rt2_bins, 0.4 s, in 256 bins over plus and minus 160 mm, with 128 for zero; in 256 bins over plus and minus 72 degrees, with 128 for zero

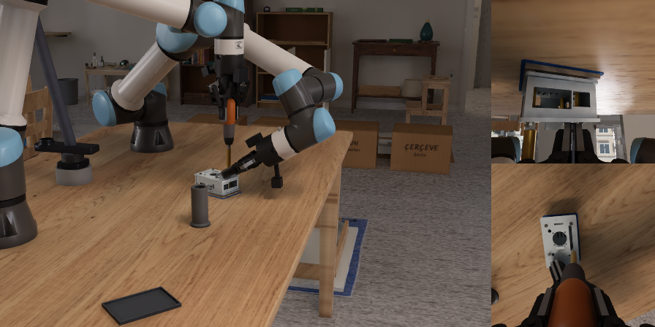R 456 21 220, -1 -1 -100, 50 87 -1, 34. L 471 -20 70, -86 4 -51, -5 -100 0, 2. Camera 910 -1527 524, -25 93 -27, 97 26 0

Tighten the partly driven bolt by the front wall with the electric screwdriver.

0 128 128 133 128 128 128 255 128 128 129 128 128 128 243
